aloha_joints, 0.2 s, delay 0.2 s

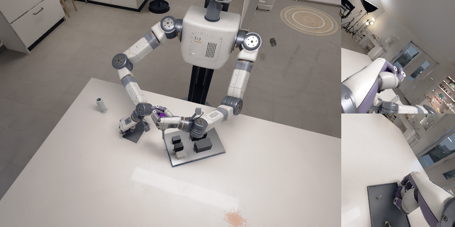R joints 57 42 -77 91 24 -93 98, 594 -314 765, -2 -15 -99, 65 -76 10, 0, tips 18 41 106, 19 54 107, 6 45 63, -10 43 56, -22 41 51. L joints 47 2 -30 73 108 -51 15, 589 -135 1092, -48 -87 5, -86 47 -21, 0, tips 38 -65 102, 20 -36 71, 5 -34 72, -9 -29 69, -21 -29 69. Torso joints 654. Base. Camera 1045 81 1784, -54 -16 -83, -30 95 2
[0.823, 0.032, -0.516, 1.272, 1.885, -0.897, 0.256, 0.00, 0.038, -0.065, 0.102, 0.020, -0.036, 0.071, 0.005, -0.034, 0.072, -0.009, -0.029, 0.069, -0.021, -0.029, 0.069, 0.988, 0.730, -1.347, 1.580, 0.412, -1.619, 1.714, 0.00, 0.018, 0.041, 0.106, 0.019, 0.054, 0.107, 0.006, 0.045, 0.063, -0.010, 0.043, 0.056, -0.022, 0.041, 0.051, 0.654, 0.000, 0.000, 0.000]

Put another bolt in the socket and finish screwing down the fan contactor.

[0.826, 0.035, -0.519, 1.276, 1.881, -0.897, 0.260, 0.00, 0.034, -0.071, 0.099, 0.022, -0.044, 0.055, 0.005, -0.041, 0.054, -0.011, -0.041, 0.046, -0.023, -0.040, 0.044, 0.999, 0.737, -1.338, 1.600, 0.420, -1.638, 1.706, 0.00, 0.018, 0.044, 0.104, 0.019, 0.051, 0.105, 0.006, 0.045, 0.063, -0.010, 0.043, 0.056, -0.021, 0.041, 0.051, 0.654, 0.000, 0.000, 0.000]
